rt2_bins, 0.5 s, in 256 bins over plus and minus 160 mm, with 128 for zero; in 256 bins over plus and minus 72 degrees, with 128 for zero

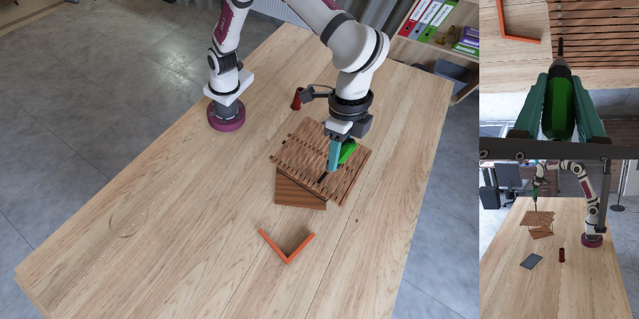R 458 -162 306, 29 -5 -95, 18 98 0, 31. Camera 410 -489 725, -28 41 -87, 82 57 0

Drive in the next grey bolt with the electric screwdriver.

0 128 128 125 128 128 128 254
